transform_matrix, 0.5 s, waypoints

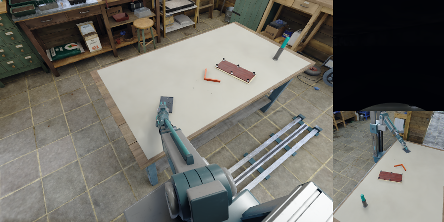R 648 -243 25, 80 -49 -34, 52 86 0, 10. Base. Camera 18 130 902, 51 -33 -79, -54 -84 0
matrix: -0.292 0.517 0.804 0.648 0.175 0.856 -0.487 -0.243 -0.940 -0.002 -0.341 0.025; gripper: 0.010
base: 0.000 0.000 0.000

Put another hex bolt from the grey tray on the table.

matrix: -0.293 0.518 0.804 0.649 0.175 0.855 -0.488 -0.242 -0.940 -0.003 -0.341 0.020
